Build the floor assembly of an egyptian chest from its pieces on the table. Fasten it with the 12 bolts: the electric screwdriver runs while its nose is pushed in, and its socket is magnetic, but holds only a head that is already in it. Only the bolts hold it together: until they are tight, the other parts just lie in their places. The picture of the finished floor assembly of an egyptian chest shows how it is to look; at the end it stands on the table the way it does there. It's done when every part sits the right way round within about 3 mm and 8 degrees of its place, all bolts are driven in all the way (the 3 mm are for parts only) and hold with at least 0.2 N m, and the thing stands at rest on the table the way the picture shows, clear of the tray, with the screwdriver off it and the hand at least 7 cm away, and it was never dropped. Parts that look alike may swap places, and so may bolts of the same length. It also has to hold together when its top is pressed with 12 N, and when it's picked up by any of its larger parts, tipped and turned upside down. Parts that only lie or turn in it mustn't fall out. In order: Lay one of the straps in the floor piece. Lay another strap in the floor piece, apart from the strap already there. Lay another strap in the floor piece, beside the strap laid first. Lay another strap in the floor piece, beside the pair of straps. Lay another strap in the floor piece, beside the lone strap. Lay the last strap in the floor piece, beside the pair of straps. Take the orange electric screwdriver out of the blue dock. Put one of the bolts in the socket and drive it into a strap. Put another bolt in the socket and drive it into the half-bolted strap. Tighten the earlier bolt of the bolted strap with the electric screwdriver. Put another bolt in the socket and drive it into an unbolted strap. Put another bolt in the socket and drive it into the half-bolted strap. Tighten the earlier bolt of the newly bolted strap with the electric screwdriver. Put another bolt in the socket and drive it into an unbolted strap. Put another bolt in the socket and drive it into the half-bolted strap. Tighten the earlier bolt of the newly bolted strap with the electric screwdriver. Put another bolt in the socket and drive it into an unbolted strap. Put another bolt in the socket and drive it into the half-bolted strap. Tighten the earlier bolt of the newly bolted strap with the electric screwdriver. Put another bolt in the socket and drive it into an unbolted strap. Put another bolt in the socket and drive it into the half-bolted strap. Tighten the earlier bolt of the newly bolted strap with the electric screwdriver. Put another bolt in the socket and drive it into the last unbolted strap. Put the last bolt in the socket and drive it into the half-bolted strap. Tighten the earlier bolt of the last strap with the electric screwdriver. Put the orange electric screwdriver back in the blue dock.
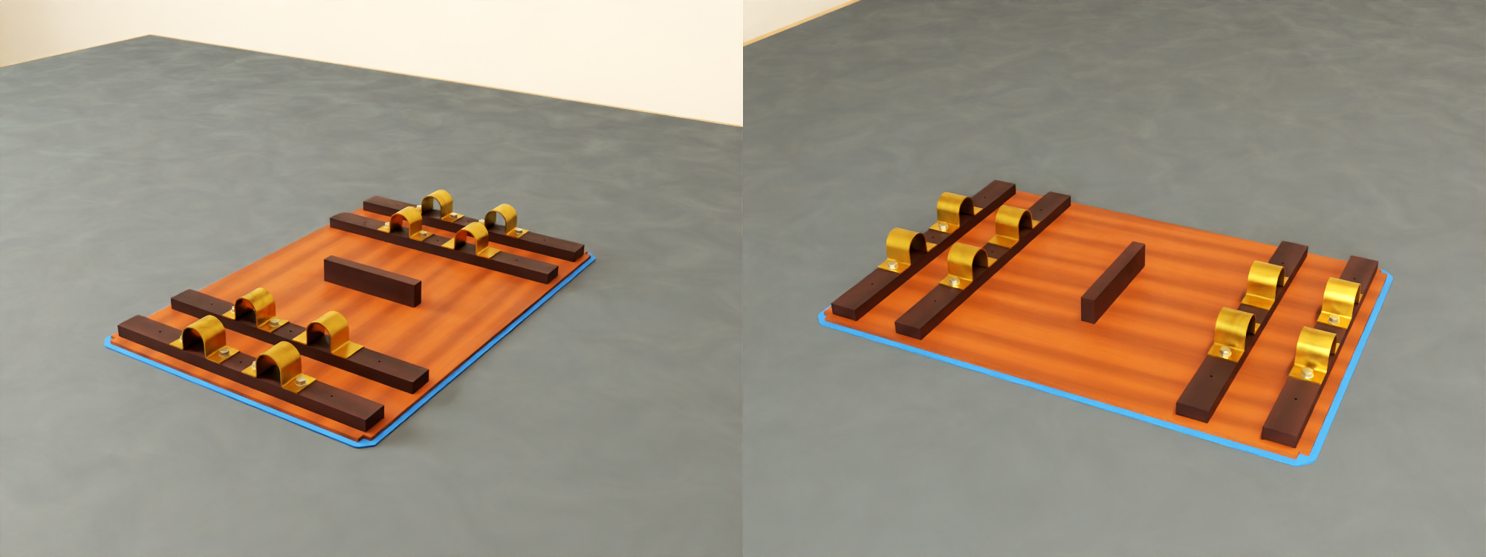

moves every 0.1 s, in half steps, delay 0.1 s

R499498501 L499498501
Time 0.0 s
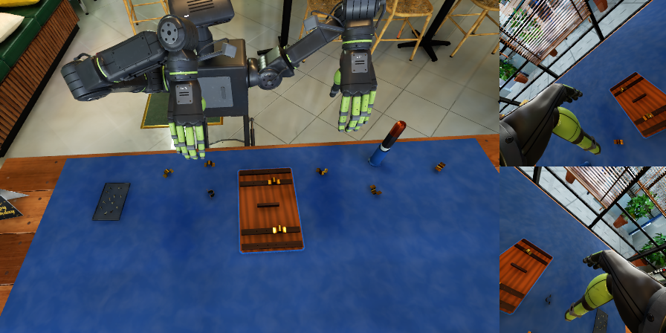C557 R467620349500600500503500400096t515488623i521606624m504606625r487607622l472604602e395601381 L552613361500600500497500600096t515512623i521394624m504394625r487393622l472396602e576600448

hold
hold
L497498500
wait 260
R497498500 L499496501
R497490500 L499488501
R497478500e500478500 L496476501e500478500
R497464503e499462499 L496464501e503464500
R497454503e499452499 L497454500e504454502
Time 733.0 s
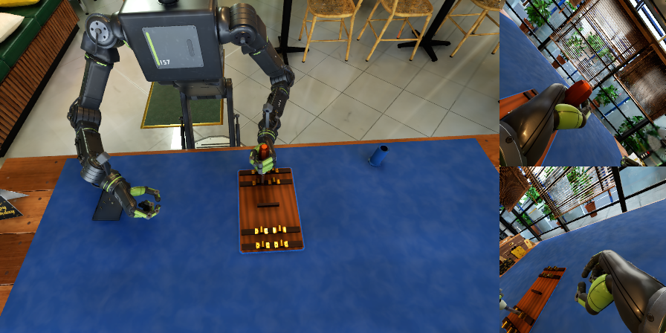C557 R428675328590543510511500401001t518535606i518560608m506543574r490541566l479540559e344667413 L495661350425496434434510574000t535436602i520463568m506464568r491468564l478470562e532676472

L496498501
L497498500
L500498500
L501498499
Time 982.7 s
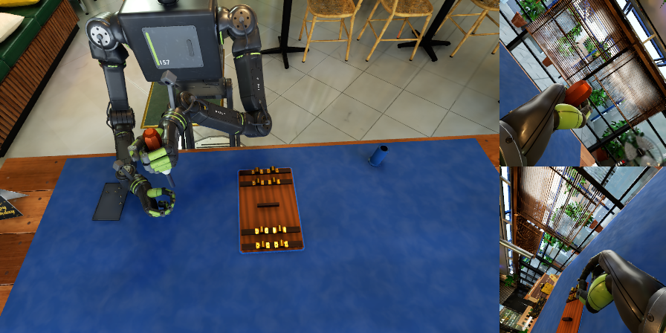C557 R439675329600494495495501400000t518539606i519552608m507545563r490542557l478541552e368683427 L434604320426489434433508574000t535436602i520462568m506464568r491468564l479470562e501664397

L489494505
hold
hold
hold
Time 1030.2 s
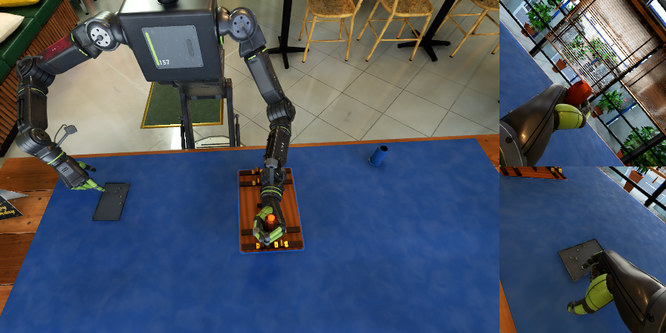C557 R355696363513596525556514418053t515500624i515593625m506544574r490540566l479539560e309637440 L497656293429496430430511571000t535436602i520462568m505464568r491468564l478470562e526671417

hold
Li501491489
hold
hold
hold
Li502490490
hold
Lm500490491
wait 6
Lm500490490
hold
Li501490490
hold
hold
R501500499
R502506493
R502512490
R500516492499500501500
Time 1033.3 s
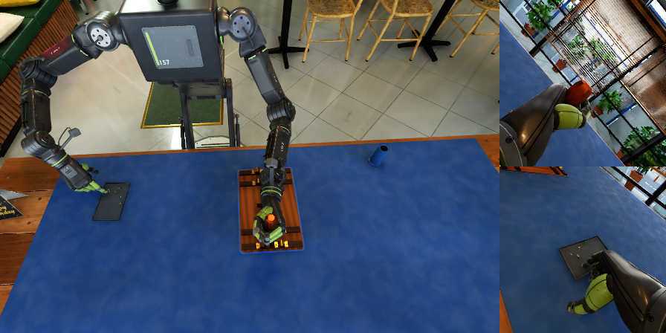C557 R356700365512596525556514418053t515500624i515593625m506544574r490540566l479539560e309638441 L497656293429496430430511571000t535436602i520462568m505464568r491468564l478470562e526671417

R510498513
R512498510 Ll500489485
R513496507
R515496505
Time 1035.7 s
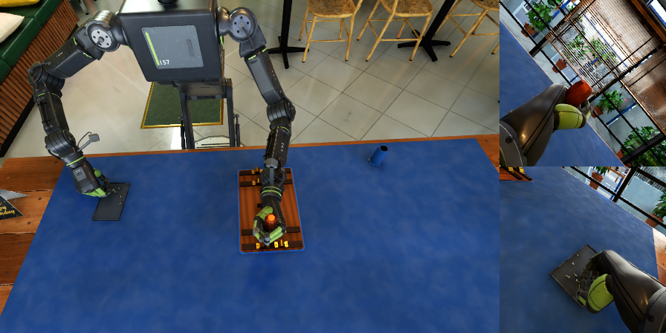C557 R366703356523597508530500404000t518537605i520556607m506543574r490540564l479539558e312644442 L497656293429496430430511571000t535436602i520463568m505464568r491468564l478470562e526671417

Ri499503501r500500502l500500501 Li502491490
Rl500500501
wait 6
Li501490490
hold
R501498501499502499500
R501500501499508499500
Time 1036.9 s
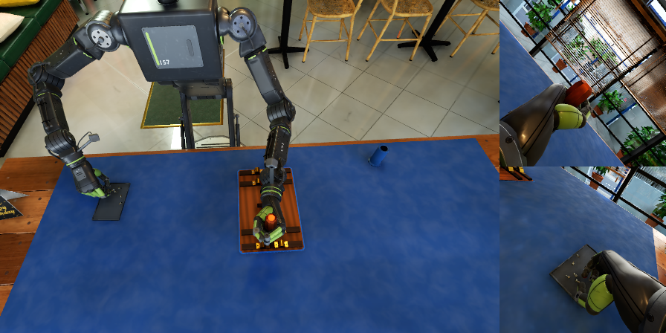C557 R366703356523597508530500404001t518535606i519559607m506544574r490540566l479539559e312644442 L497656293429496430430511571000t535436602i520462568m505464568r491468564l478470562e526671417

R503502500500514500500
R504504502500522500500
R504506502500530500500
R504508502500532500500 Lm501490491
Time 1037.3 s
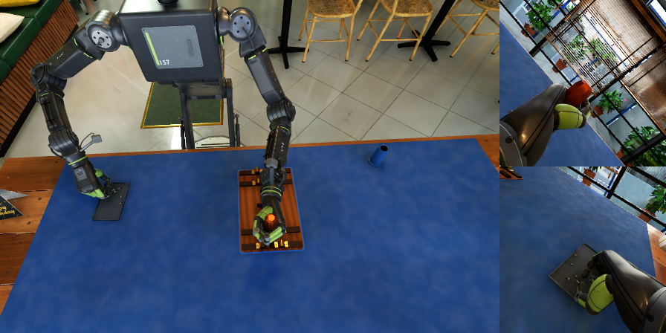C557 R366704356524597504517500401001t518535606i519559608m506544574r490540566l479539559e313647444 L497656293429496430430511571000t535436602i520462568m505464568r491468564l478470562e526671417

R506508500500530500500
R503508500500520500500
R501510501500510500500
R499506501499504501500
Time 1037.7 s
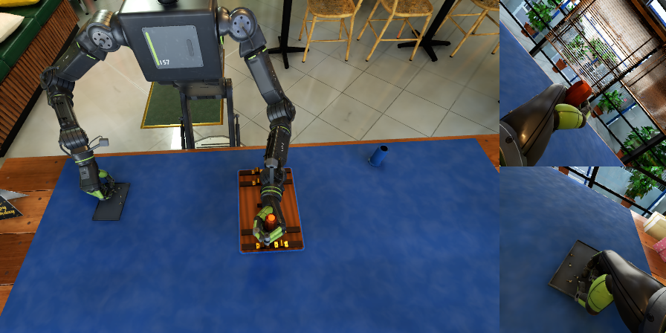C557 R367706356525597500499501400001t518535606i519559607m506544574r490540566l479539559e316652446 L497656293429496430430511571000t535436602i520462568m506464568r491468564l478470562e526671417

R500502503 Lm499490490
R501500501
hold
hold
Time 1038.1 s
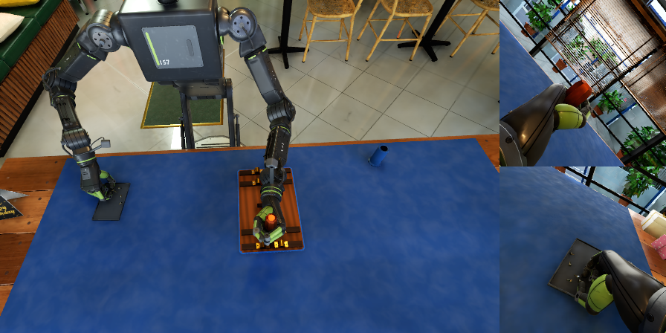C557 R367707356524597499497500400001t518535606i519559607m506544574r490540566l479539559e317653447 L497656293429496430430511571000t535436602i520462568m505464568r491468564l478470562e526671417

Rt500500501
hold
hold
hold
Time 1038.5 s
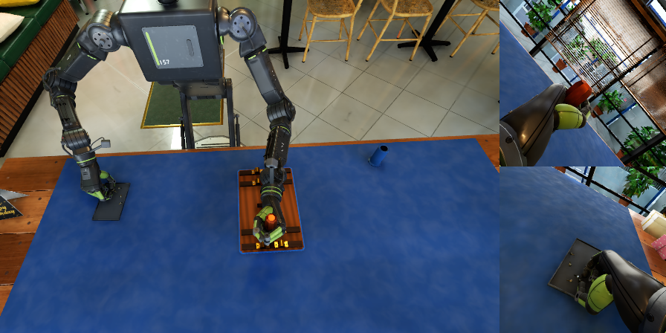C557 R367707356524597499497500400001t518535606i519559607m506544574r490540566l479539559e317653446 L497656293429496430430511571000t535436602i520462568m505464568r491468564l478470562e526671417

hold
Rt500499501
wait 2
Rt499499501
R500502503
hold
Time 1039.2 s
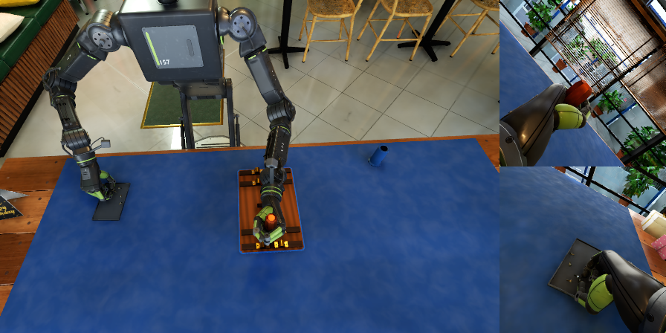C557 R367707355524597499497500400001t518535606i519559607m506544574r490540566l479539559e317653446 L497656293429496430430511571000t535436602i520462568m505464568r491468564l478470562e526671417

R500500503
Rt500503501i500496501
Rt500504500
Ri500495500 Li500491489
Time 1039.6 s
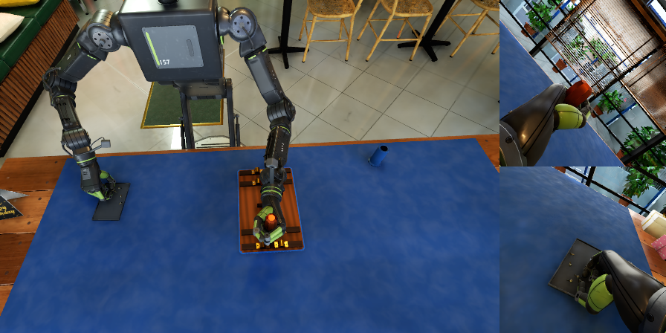C557 R367707356524597499497500400000t517536606i519558608m506544574r490540566l479539559e317653446 L497656293429496430430511571000t535436602i520462568m505464568r491468564l478470562e526671417

Ri500495500 Ll500490484
Rt500503500
R500502503
Rt500504500
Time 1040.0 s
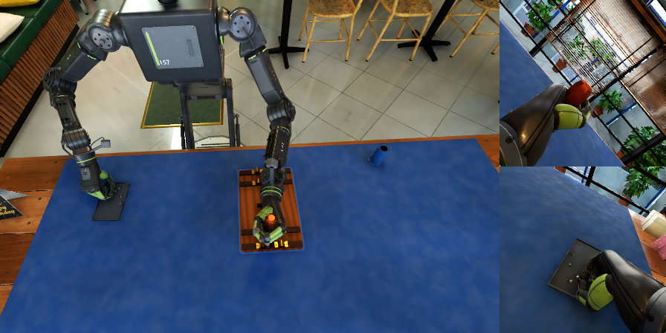C557 R367707355524597499497500400000t518539606i519553608m506543574r490540566l479539559e317653447 L497656293429496430430511571000t535436602i519463568m505464568r491468564l478470561e526671417

R500502503t500500499i500498499m500500499r500500499 Li501490490
Rm500500498r500500498l500500498
R501500501m500500497r500500497
hold
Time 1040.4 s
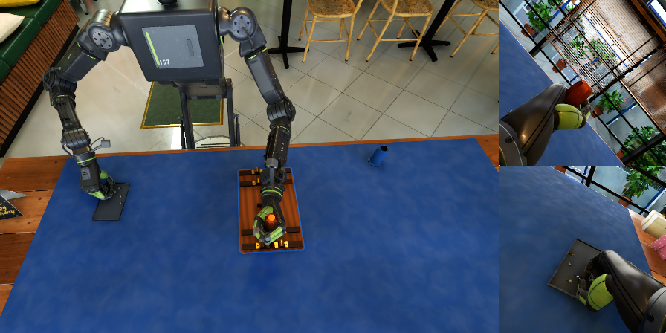C557 R367707355524597499497500400000t518539606i519552608m506543573r490540565l479539558e317653446 L497656293429496430430511571000t535436602i520463568m505464568r491468564l478470561e526671417

R501500504m500500498l500500499
hold
Ll500490485
Rr500501499 Li502491490
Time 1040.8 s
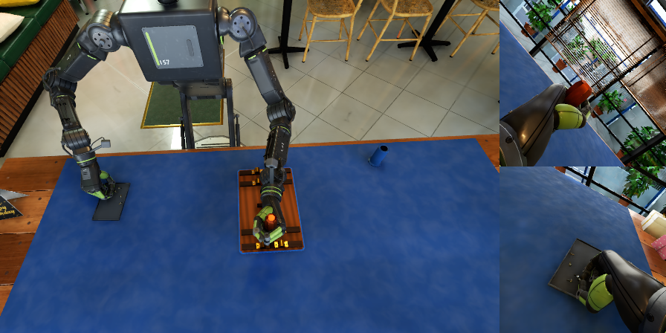C557 R367707356524597499497500400000t517539606i519552608m506543570r490541563l479539557e317653447 L497656293429496430430511571000t535436602i520463568m505464568r491468564l478470562e526671417

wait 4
Re507512504
hold
hold
hold
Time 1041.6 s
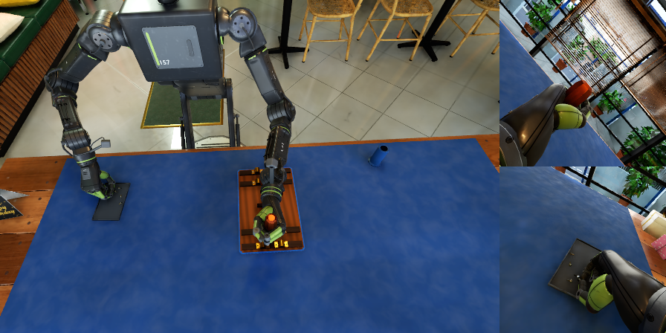C557 R367707356524597499497500400000t517539606i519552608m506543570r490541562l479539557e317655447 L497656293429496430430511571000t535436602i520463568m505464568r491468564l478470562e526671417

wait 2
Li501490490
hold
Lm500490491
R499498501
R499496501 Ll499490485
R500494500
R501494501
hold
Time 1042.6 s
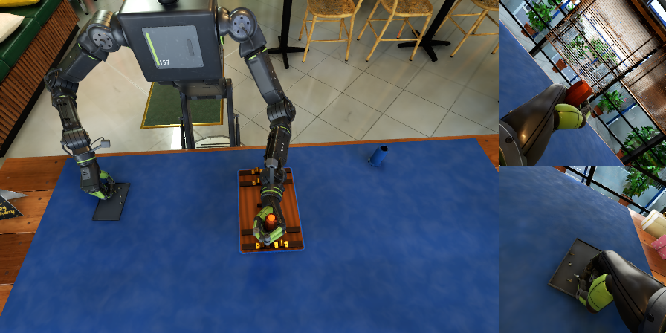C557 R367707356524597499497500400000t517539606i519552608m506543570r490541562l479539557e317655447 L497656293429496430430511571000t535436602i520463568m506464568r491468564l478470561e526671417

R500496503
Lm500490490r498489489
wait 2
Li501490490
Rt501503499l500501499 Ll500489486
R501494501t501504498i501497498m500500498r500500498l501501498
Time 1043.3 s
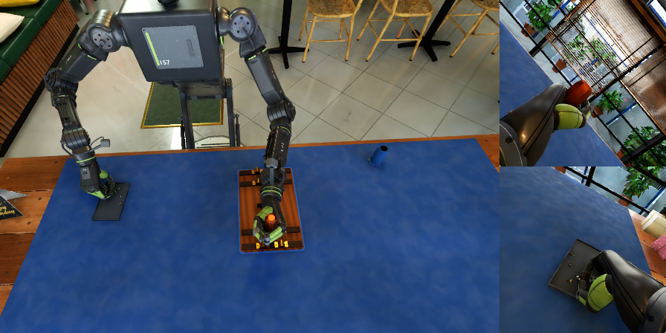C557 R367706356524597499497500400000t517539606i519552608m506543570r490541562l479539557e317654447 L497656293429496430430511571000t535436602i520463568m506464568r490468564l478470561e526671417

R501488501m500500497r500500497l501501498
R501480501t501504498i501496498m500500497l500501498
R500478503m500500497r500500497l500500498 Lr499489489
R500482503m500500497l500500498
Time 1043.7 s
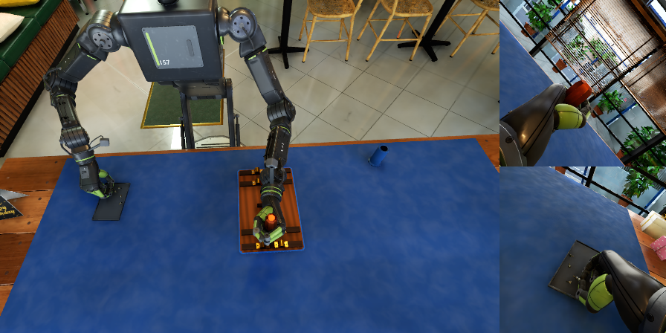C557 R367704356524597499497500400000t518539606i520552608m506544567r490541560l479541554e316653447 L497656293429496430430511571000t535436602i520462568m506464568r490468564l478470562e526671417

R501488501r500501498l500501498
R500492500m500501498
Rr499501499l500501499
hold
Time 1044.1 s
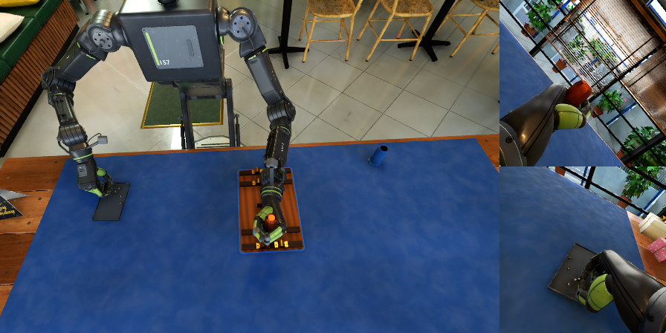C557 R367702356524597499497500400000t518539606i520552608m506544565r490542557l478541552e316653446 L497656293429496430430511571000t535436602i520462568m506464568r491468564l478470562e526671417

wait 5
Ll499490485
hold
Lr499489489
hold
hold
hold
hold
R506496500500500497500 L500494503
R513492496500500492500 L500488503
R526486492499500484500 L497478503i501491489
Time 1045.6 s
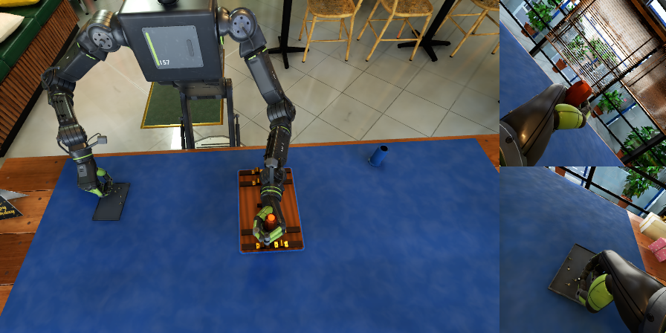C557 R368701355526597500497500400000t518539606i520552608m506545564r490542557l478542552e316653446 L497655293429496430430511571000t535436602i520462568m506464568r491468564l478470562e526671417

R541480485499502476500 L493466504
R556476480499502467500 L484452510
R567472475498500460500 L473442515e526478492
R573470472497500456500 L460434522499502499500l500489485e523478489
